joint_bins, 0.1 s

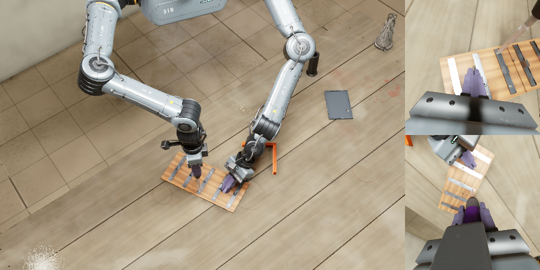R joints 89 22 -113 86 -66 0 74, 507 -122 179, 0 1 -100, 99 -17 0, 34. L joints 55 17 -99 61 -22 2 -125, 538 -30 26, 22 -61 -76, -94 -34 0, 2. Torso joints 677. Base. Camera 1356 -250 1563, -57 11 -81, 28 96 -7

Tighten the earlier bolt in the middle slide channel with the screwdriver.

130 128 128 129 128 129 129 0 130 130 127 132 128 127 130 1 124 128 128 128
